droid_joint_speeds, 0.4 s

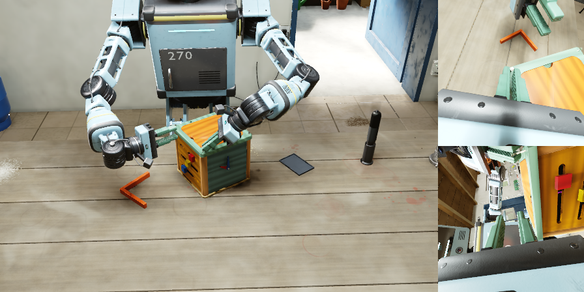R joints 81 19 -66 45 -29 99 -9, 512 -62 242, -52 85 1, -1 1 -100, 24. L joints 83 30 -63 80 101 -66 -51, 561 48 218, 0 -75 -67, -100 -2 1, 6. Torso joints 465. Base. Camera 1756 80 1049, -82 1 -57, 2 100 -2

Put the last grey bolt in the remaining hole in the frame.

[0.00, 0.00, 0.00, 0.00, 0.00, 0.00, 0.00, 0.78, -0.02, 0.00, 0.00, 0.00, -0.01, 0.01, -0.01, 1.00, 0.000, 0.000, 0.000, 0.000]
